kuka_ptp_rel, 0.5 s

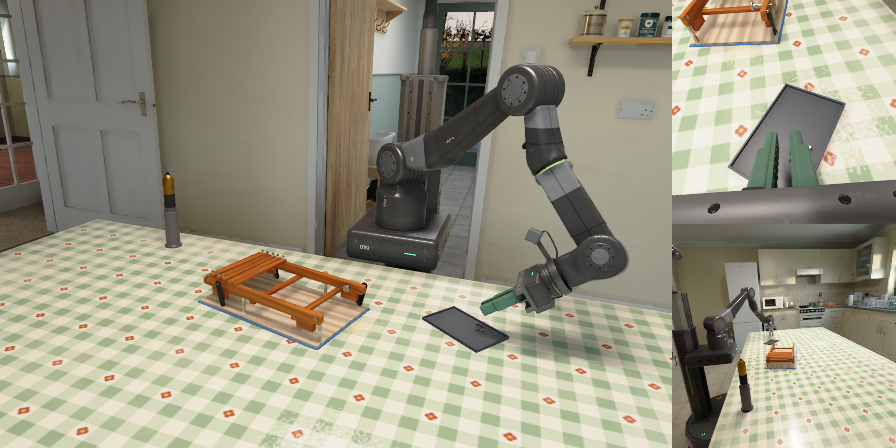R joints -52 67 68 -28 91 -21, 479 275 63, -3 -79 -61, -100 7 -5, 10. Torso joints 432. Base. Camera 1383 274 504, -90 -32 -31, -34 94 3

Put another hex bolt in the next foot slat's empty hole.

PTP_REL {A1 -0.79, A2 3.36, A3 -0.75, A4 -0.96, A5 -1.32, A6 -2.03}
